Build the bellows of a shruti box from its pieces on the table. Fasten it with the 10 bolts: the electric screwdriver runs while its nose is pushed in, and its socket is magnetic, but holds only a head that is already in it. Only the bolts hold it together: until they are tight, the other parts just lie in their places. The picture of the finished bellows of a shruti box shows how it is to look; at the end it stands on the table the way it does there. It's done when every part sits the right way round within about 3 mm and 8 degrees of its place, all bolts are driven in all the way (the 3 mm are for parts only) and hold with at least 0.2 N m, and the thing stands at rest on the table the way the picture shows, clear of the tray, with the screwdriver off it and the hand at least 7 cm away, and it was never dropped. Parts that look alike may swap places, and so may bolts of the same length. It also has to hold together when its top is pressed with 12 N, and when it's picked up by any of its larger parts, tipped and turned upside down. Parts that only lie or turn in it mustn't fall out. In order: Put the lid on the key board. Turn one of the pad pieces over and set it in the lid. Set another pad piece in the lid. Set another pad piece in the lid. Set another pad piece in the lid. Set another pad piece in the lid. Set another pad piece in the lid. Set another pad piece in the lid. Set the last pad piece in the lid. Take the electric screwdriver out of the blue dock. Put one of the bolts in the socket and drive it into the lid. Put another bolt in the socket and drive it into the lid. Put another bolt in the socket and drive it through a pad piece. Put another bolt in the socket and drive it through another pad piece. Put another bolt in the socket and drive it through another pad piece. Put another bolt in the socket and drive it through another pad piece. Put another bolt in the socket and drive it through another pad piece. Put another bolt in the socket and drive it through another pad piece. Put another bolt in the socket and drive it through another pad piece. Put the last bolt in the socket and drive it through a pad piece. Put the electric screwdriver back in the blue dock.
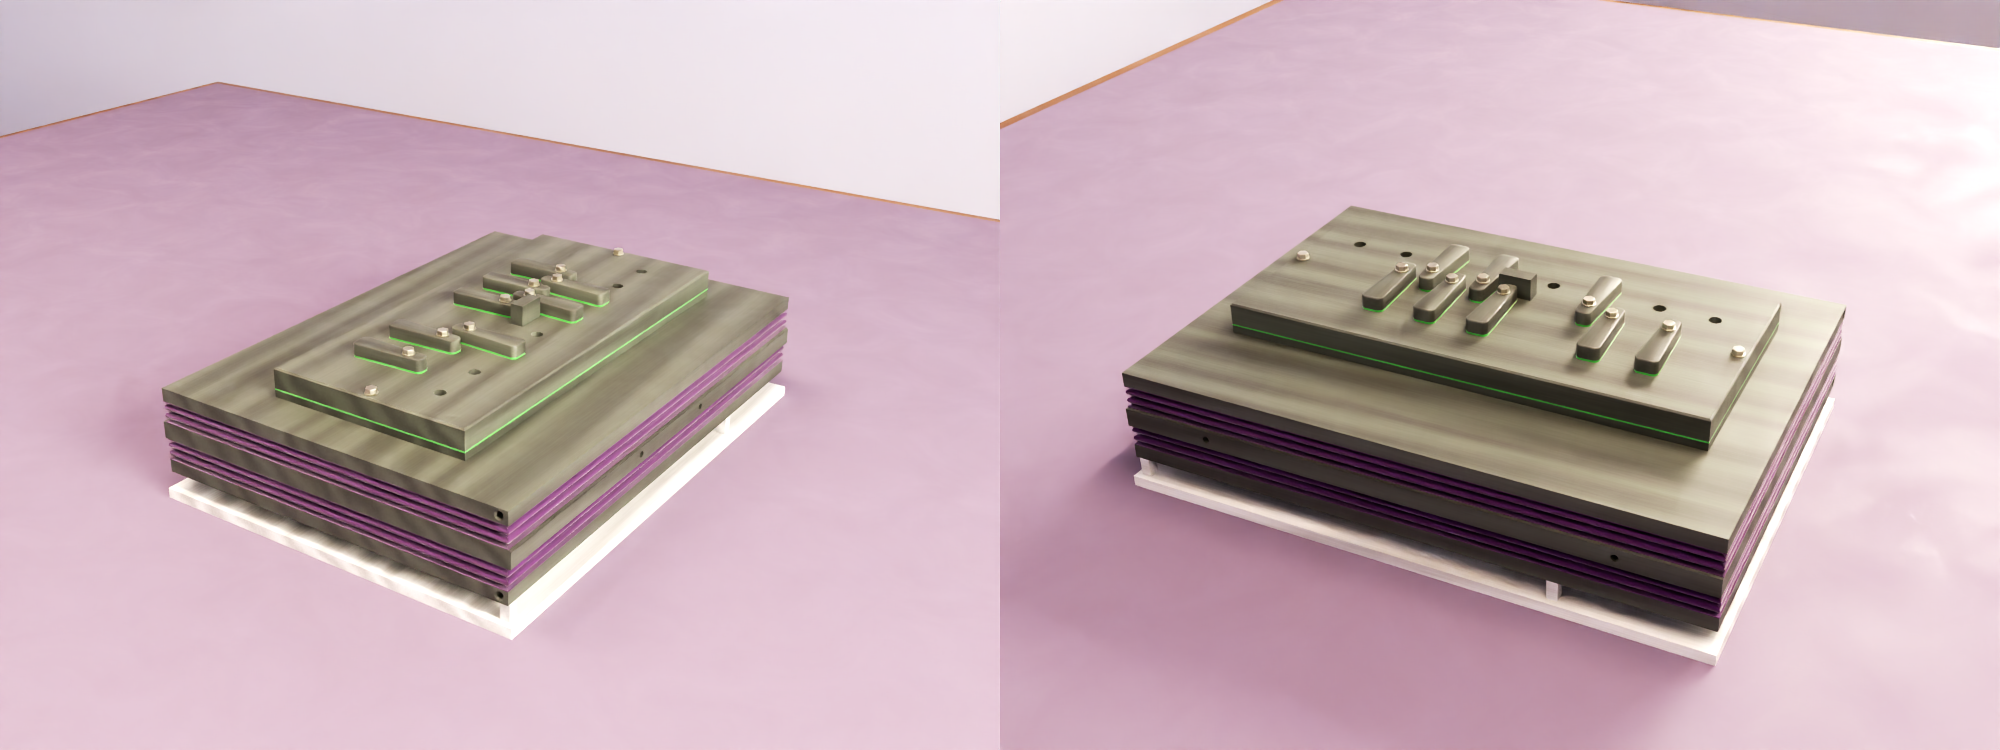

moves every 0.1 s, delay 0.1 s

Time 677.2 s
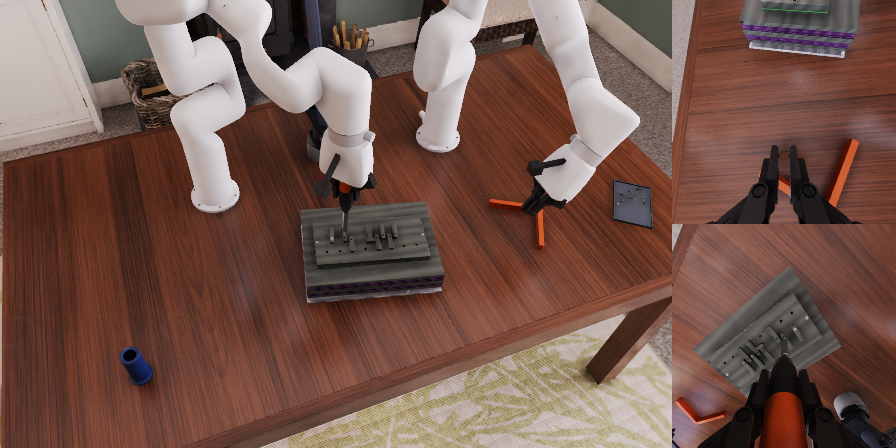C550 R502714450500600499414500550029e415634509 L614746471450584479471507595010e583636548

L552508519504502487500
L550507518504502487500
L551508518504502486500
L552509518504501486500
L553509517505501487500
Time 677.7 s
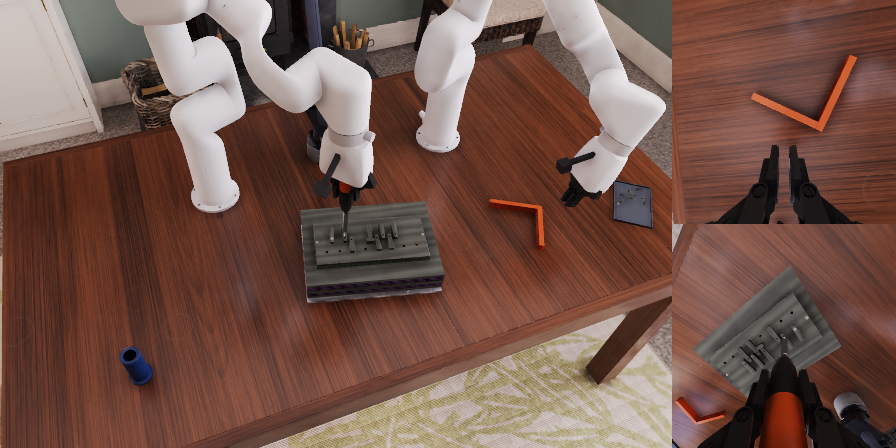C550 R502714450500600499414500550029e415634509 L641750481471594486475507597010e587637547

L556510517505501487500
L554511517504502487500
L552512517504502487500
L551513517504502487500
L551514518505502487500
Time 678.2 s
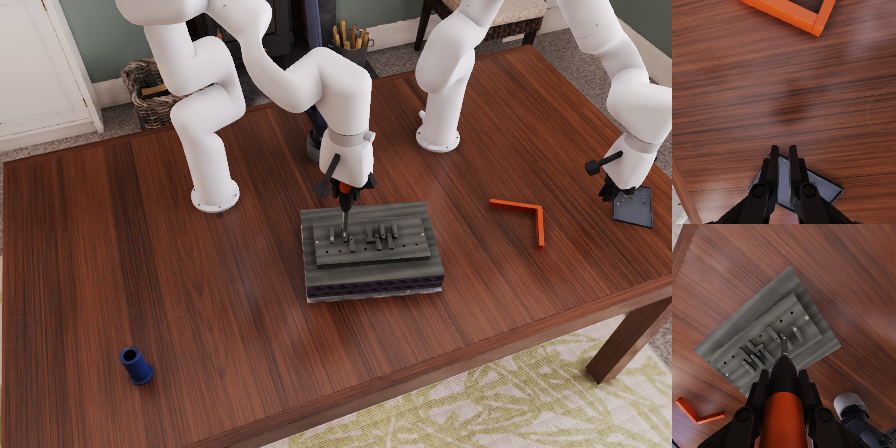C550 R502714450500600499414500550029e415634509 L668755491492599494479504598010e596641542

L549516519505501487500
L544516518504501488500
L534517513503501491500
L523515509502501493500
L511510502
